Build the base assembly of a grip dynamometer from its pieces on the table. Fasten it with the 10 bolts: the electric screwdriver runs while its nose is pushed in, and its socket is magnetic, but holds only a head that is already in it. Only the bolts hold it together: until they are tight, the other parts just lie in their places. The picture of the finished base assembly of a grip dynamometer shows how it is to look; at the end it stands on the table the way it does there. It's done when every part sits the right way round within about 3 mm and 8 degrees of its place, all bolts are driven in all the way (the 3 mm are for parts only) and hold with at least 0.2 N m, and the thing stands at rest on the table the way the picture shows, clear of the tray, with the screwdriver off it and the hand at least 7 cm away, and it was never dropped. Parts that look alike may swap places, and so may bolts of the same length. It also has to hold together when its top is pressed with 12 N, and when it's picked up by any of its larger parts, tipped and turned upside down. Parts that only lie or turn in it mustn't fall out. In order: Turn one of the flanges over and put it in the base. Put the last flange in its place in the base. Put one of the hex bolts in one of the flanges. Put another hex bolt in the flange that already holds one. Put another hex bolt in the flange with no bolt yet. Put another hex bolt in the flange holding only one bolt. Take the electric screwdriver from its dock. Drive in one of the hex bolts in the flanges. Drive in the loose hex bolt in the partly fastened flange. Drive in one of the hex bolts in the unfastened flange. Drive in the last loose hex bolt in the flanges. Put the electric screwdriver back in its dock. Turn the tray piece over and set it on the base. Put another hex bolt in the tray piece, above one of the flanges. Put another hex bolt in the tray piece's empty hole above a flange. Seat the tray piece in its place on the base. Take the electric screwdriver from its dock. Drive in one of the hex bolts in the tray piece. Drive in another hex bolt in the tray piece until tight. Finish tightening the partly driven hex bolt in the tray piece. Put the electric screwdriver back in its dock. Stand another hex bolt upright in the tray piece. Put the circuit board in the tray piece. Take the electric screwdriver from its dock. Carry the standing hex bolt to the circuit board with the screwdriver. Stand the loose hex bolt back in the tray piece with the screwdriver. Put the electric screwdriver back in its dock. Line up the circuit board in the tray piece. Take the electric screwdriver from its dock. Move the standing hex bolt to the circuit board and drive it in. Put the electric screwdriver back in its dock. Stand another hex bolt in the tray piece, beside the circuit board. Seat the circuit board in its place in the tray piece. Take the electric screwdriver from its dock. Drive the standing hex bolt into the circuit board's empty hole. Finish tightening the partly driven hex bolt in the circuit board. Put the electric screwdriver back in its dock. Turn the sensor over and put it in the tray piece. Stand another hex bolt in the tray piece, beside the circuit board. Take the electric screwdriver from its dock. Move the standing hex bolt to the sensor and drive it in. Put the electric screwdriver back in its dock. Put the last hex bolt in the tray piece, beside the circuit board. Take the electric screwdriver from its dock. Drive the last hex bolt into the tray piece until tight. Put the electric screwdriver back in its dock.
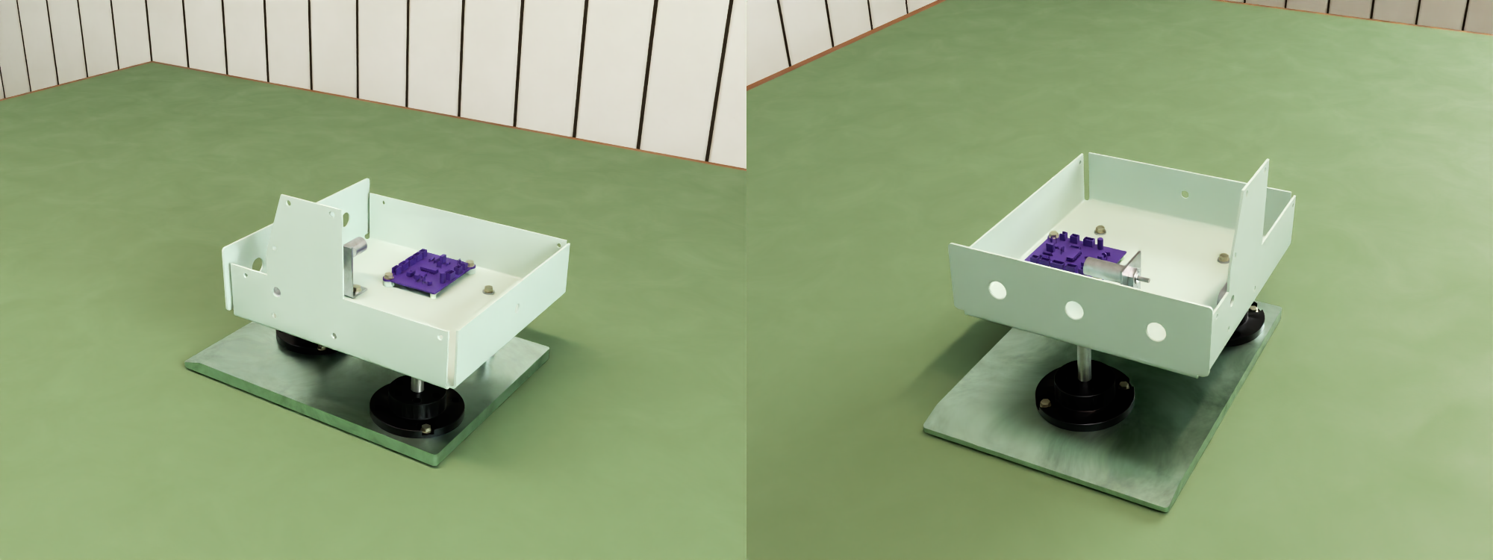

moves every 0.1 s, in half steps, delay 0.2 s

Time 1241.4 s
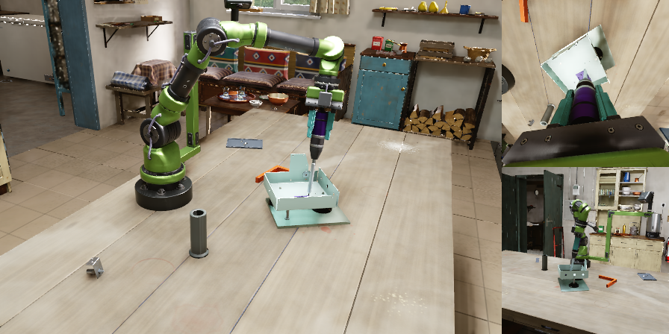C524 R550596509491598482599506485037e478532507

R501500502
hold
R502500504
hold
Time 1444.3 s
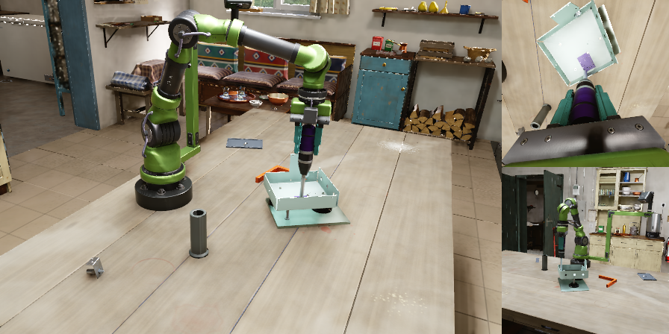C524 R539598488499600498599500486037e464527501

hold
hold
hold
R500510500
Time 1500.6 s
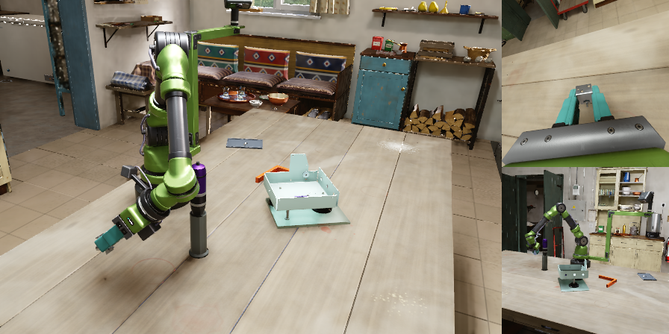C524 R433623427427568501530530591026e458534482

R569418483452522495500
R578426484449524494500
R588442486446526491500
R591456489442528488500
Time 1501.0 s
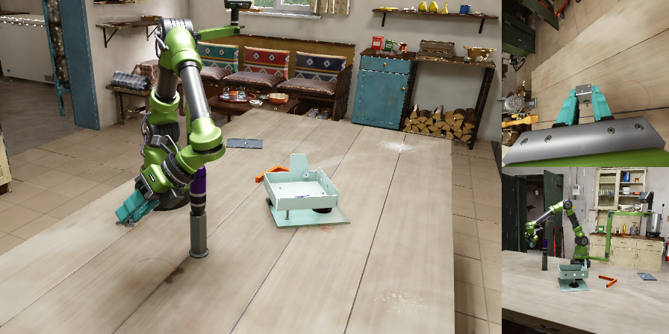C524 R448606424429570488546558568026e459529492

R592470491442528486500
R592480491443528483500
R592492495445528483500
R592502497444528481500
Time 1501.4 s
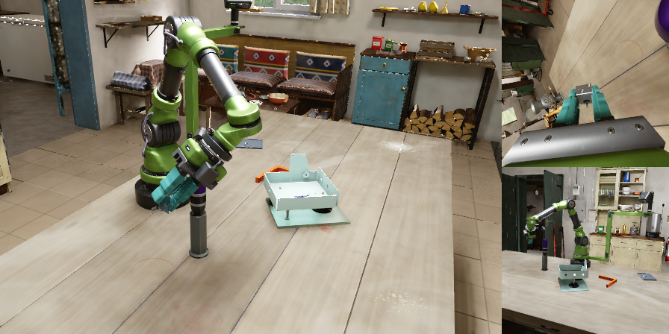C524 R465600422433569475561572533026e464529496

R592514501445526478500e532514497
R594524505444526476500
R595538507445526474500
R593552508447524473500
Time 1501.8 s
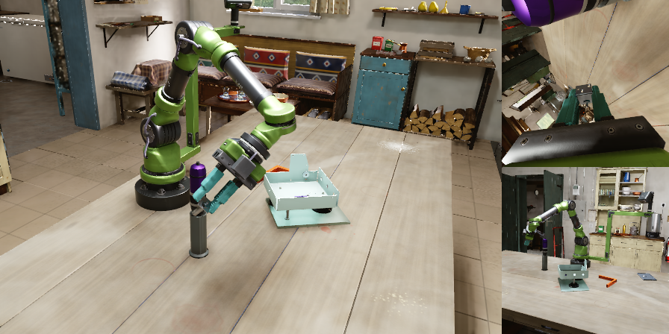C524 R485602422437566460575566491026e471532495

R584566507451522473500
R578576508457520475500
R572582510461518475500
R570582511463516475500
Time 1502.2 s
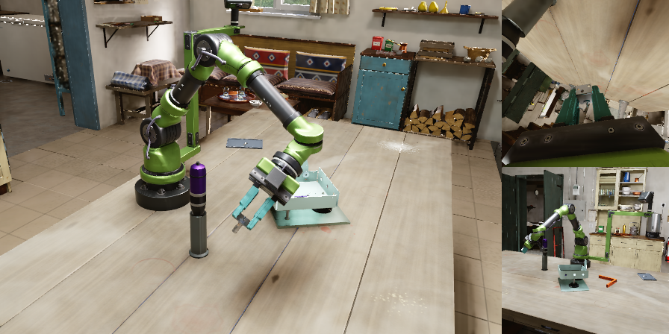C524 R506618424442561446581538455026e484541494

R569584514465514474500
R565582515466514476500e555562496
R557578517471512478500
R543568514477508482500
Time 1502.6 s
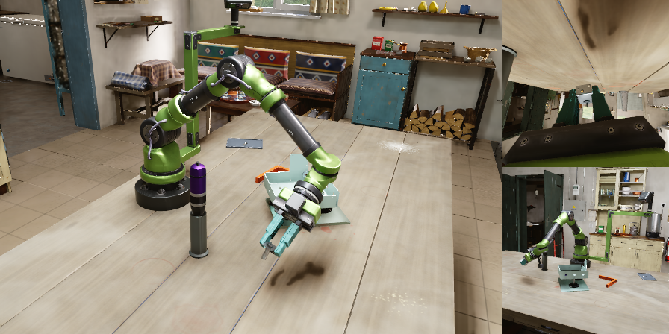C524 R518633427445557438580514441026e497553493

R524554509487504490500
R507538501
R500518500
hold
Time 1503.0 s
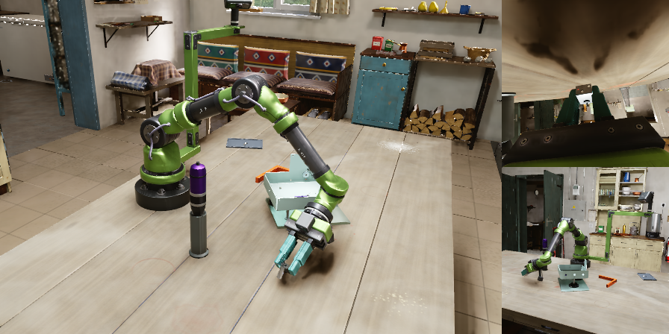C524 R524645429447554435578501437026e503563493

R500500500
hold
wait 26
R498504501499500498500
R498514501
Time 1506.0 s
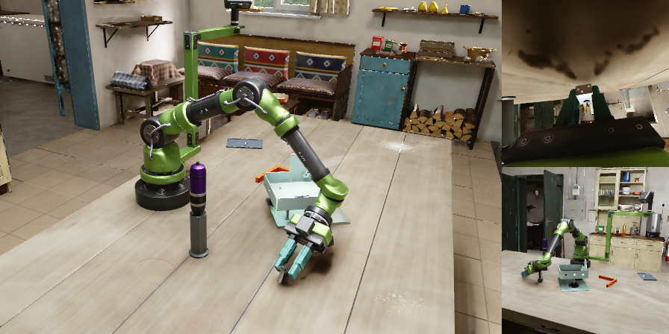C524 R524646429447554435578501437026e503563493

R498518501
R500514500
R500508500
hold
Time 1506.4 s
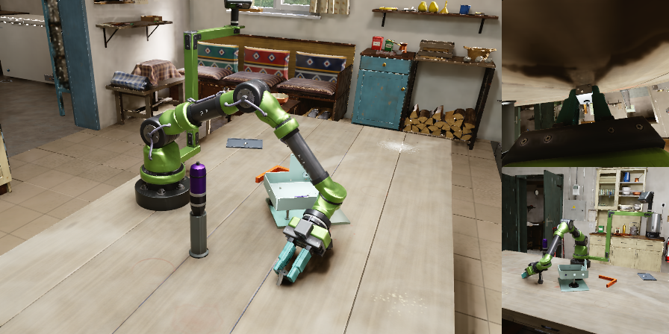C524 R524649429447554435578500437027e504564493

R500506500502500499500
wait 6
R500504500
R500502500502500499515
R500502500502500499510
hold
hold
hold
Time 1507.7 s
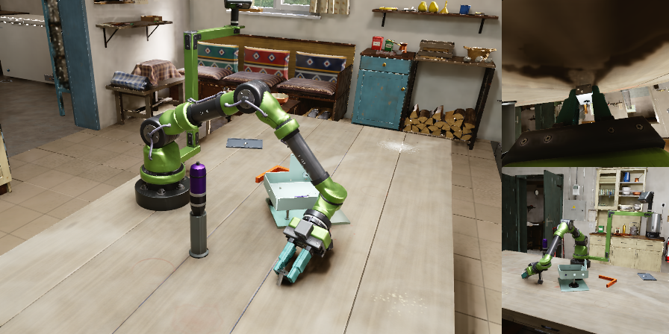C524 R524649429447555435578500437030e504564493

hold
R500498500500500500503
R507492506
R515486515500500500506
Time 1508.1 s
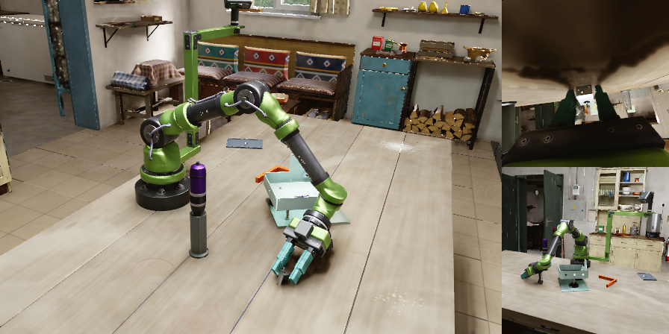C524 R524649429447555435578500437036e504564493

R520482522
R518482521
R510488513
hold
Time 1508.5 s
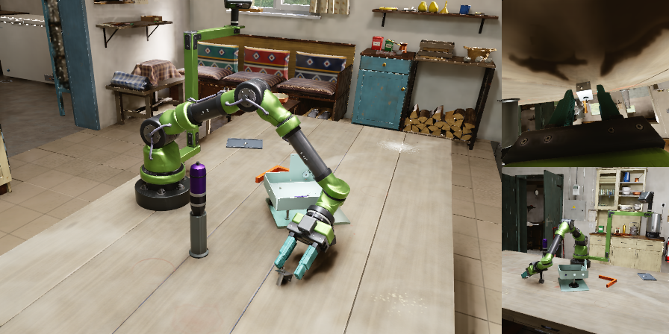C524 R527646433447555435578500437042e504563495

R501500502
hold
R500500500
hold
hold
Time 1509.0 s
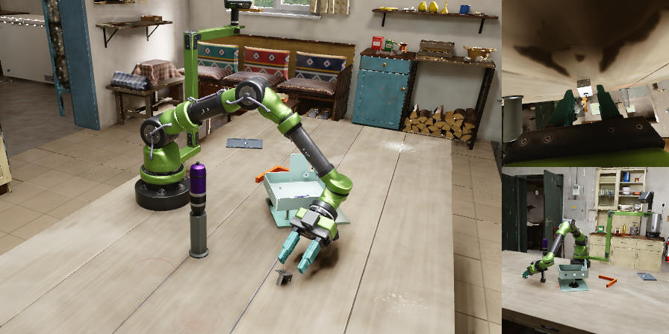C524 R528645434447555435578500437042e504563496

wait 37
R498486505502502499500
R494468511505504502500
R470448511516514506500
R439438509529526511505
R420432506538534512500
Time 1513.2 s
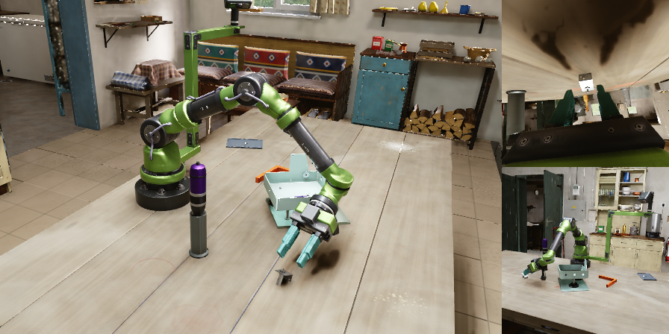C524 R525639435443557440575505434042e502559496

R417432510543538514503
R422436516548540510500e463478464
R430444524552540504500
R444456526553538497500
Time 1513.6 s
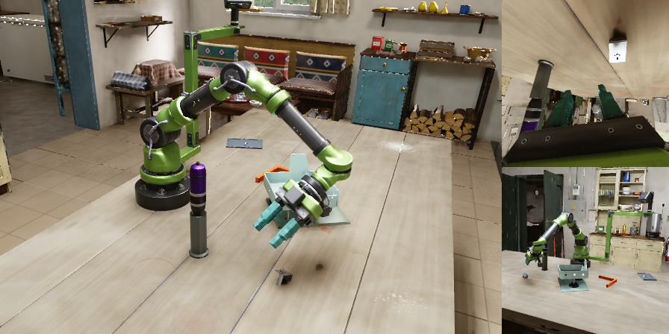C524 R508625437427564476554533423047e494552491

R457468527554536490500
R475482524552534480503
R489492520549532472504
R503500512546528465500
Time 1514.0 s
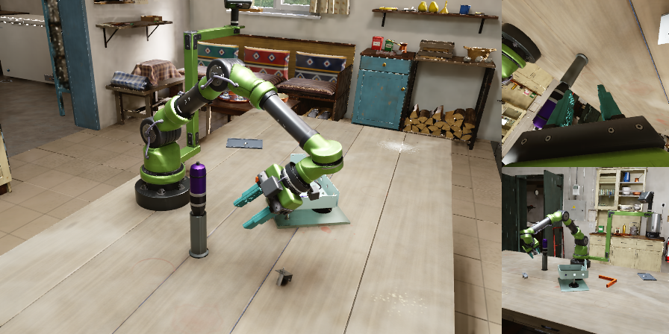C524 R499617443432570521538559429045e487550483

R513502505543526458505
R521506498536522452500
R528508490532520447500
R533516481526518443500
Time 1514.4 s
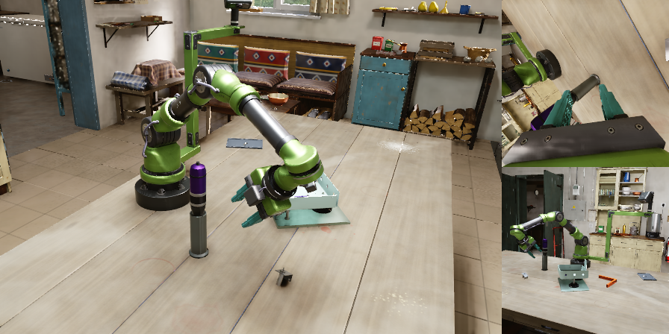C524 R502618444465574557547566442050e480553473

R536526472518516440500
R539536464511514439505
R539546455505512437500
R537554449498510435497
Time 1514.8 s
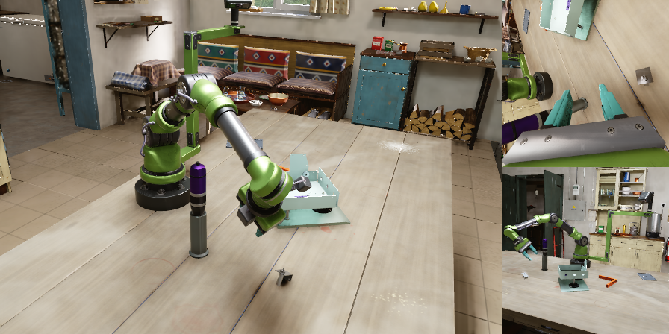C524 R510624438505573568567548444055e472557464

R533560444494508435500
R528560444490508441500
R523558448489508448507
R521548469490506463500e471540473
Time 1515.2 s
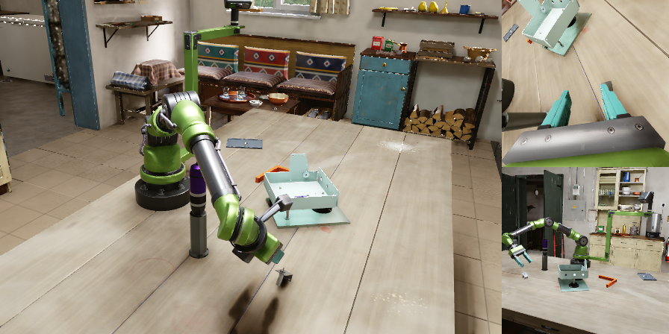C524 R516635428537566565577517439055e464567456

R518538492494502481500
R512522503497500493500
hold
R501502502
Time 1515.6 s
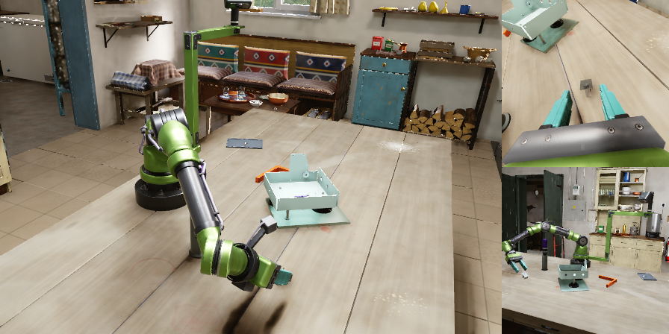C524 R519642424550561562578500437052e461573452

hold
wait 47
R501500502500500500495
R508506508
R513512514
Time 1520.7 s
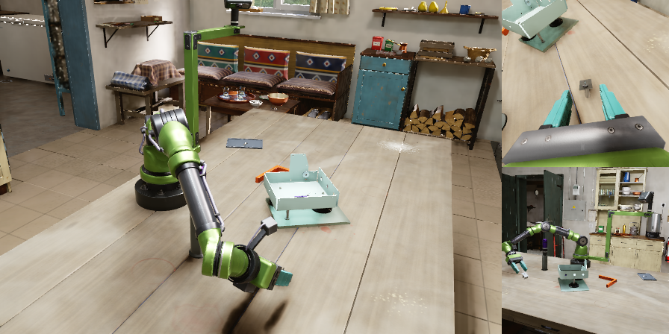C524 R519643425550561562578500437052e461573452

R516516517
R516516517500500500495
R516514517
R513512516500500500495
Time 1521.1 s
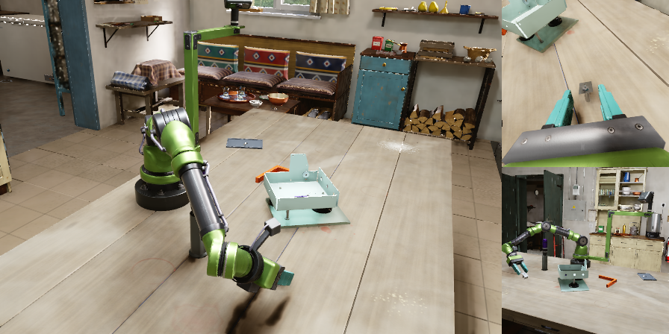C524 R523646428550561562578500437042e463573453

hold
hold
R500500500
R500500500500500500495
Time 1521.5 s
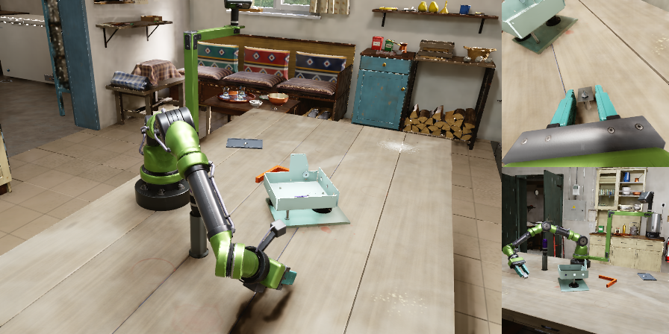C524 R524647430550561562578500437037e463572453

hold
R500500500500500500495
hold
R500500500500500500495
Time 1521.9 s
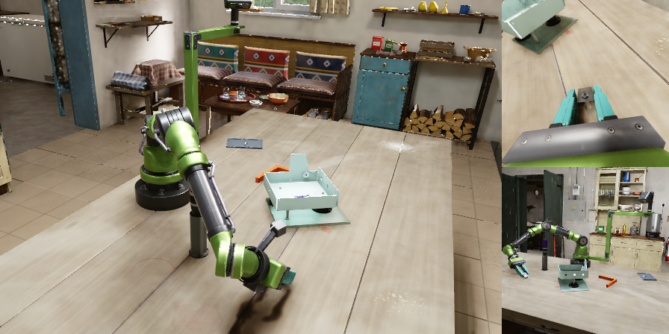C524 R524647430550561562578500437027e463572453

hold
hold
hold
R500500500500500500495
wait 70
R500494500
R501478502
R506460508496500500500
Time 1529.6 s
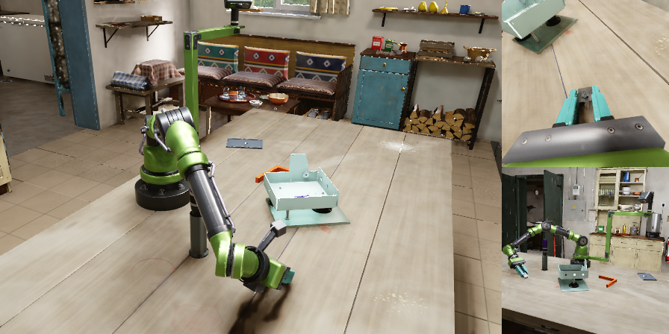C524 R524647430550561562578500437026e463572453

R516448526487496499500
R524442544478492501500
R528436553475488502500
R531436561471486504500
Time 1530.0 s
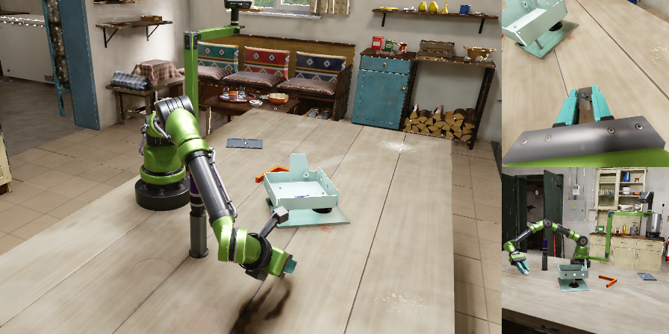C524 R527637435548566557579494439026e464560459

R535440570468486503500
R538446577467484504500
R537456580467482505500
R535466581466480506500
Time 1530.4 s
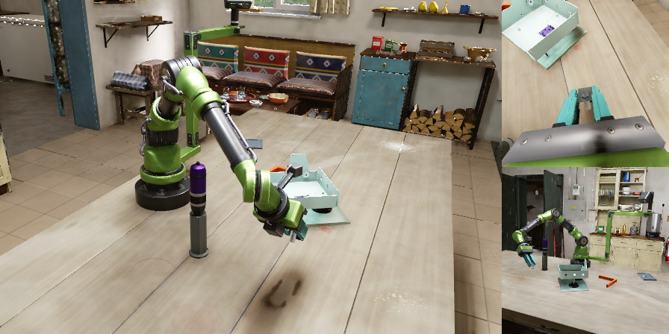C524 R534624449541579545585483450026e466542476

R536478583464480507500
R534488588463478510500
R531494591464476511500
R527498593465476511500
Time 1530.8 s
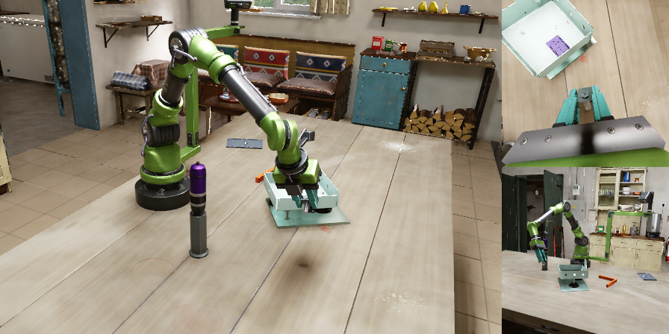C524 R542619467531591528593478469026e468532493

R523500594466476512500
R521502593465476515500
R516502593466474517500
R513504595467474519500
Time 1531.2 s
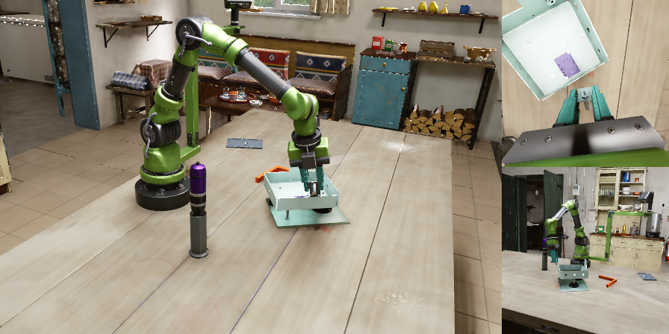C524 R547619485521597510597480489026e470529506

R513506595469474518500
R511514585473476518500
R506536559481484512500
R503552532490492507500
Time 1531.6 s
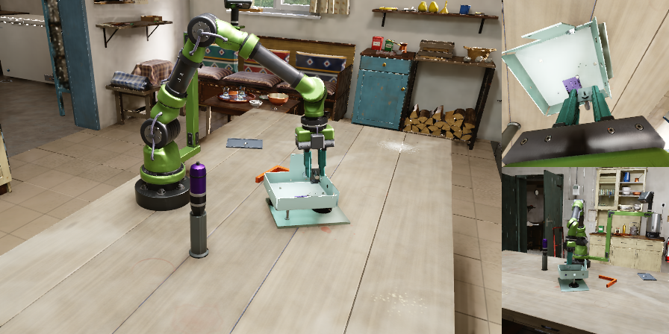C524 R550620507506599487599495514026e476530516

R499550513497496503500e525516498
R499536503
R499518498500500500500
R500506500
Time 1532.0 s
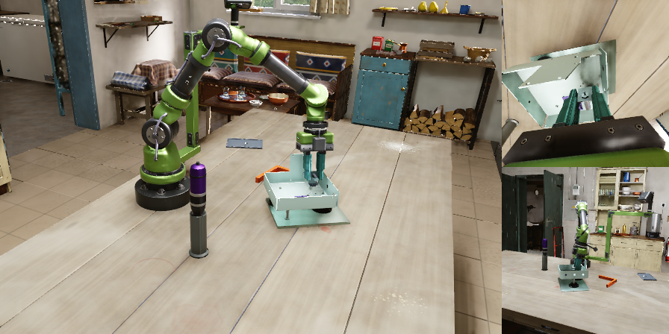C524 R550629511504598483598499518026e482533517

hold
hold
hold
hold
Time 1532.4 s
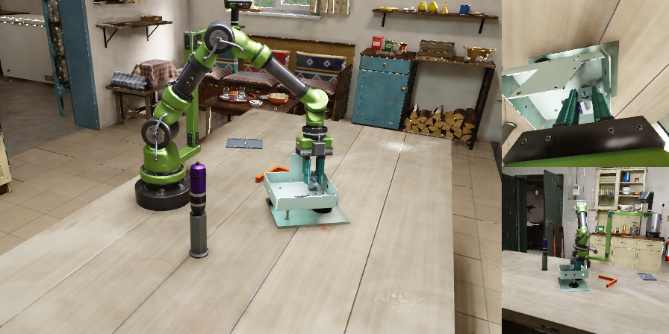C524 R550631511504598483598499518026e482533517

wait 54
R499506498
R498514496503502501500
R498514496
R499508498500500500500
hold
hold
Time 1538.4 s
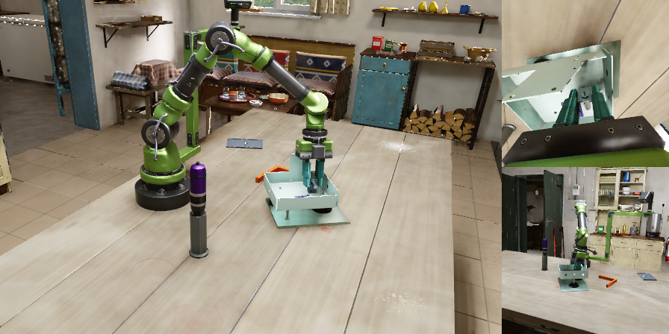C524 R550633511503599484598500517026e483534517

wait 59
R500500500500500500514
R500500500500500500507
hold
hold
R498494501500500500496
